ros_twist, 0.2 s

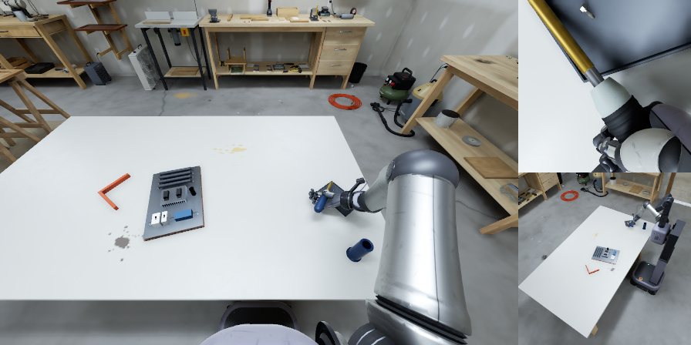R 533 -217 821, 63 78 4, -12 15 -98, 0, tips 14 56 98, 18 60 105, 4 32 102, -10 45 101. Base. Head 0 50. Camera 128 -2 1407, 65 0 -76, 0 -100 0

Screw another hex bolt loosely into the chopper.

twist: {linear: {x: -0.009, y: 0.007, z: -0.001}, angular: {x: 0.00, y: 0.00, z: 0.00}}
gripper: {position: 0.000}
thumb: {thumb_x: 0.001, thumb_y: -0.008, thumb_z: 0.005}
index: {index_x: -0.003, index_y: -0.006, index_z: -0.001}
middle: {middle_x: 0.000, middle_y: 0.000, middle_z: 0.000}
ring: {ring_x: 0.000, ring_y: 0.000, ring_z: 0.000}
cmd_vel: {linear: {x: 0.000, y: 0.000}, angular: {z: 0.00}}
head: {pan: 0.00, tilt: 0.00}
